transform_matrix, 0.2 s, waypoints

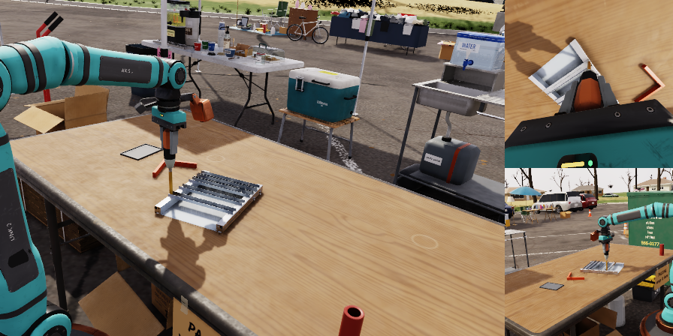R 552 118 190, 1 -2 -100, 4 100 -2, 34. Base. Camera -182 -840 659, 70 59 -40, 67 -74 8
matrix: -0.999 0.039 0.005 0.552 0.039 0.999 -0.017 0.118 -0.006 -0.017 -1.000 0.190; gripper: 0.034
base: 0.000 0.000 0.000

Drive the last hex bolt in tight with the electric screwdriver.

matrix: -0.999 0.039 0.006 0.552 0.039 0.999 -0.015 0.118 -0.007 -0.015 -1.000 0.183; gripper: 0.024
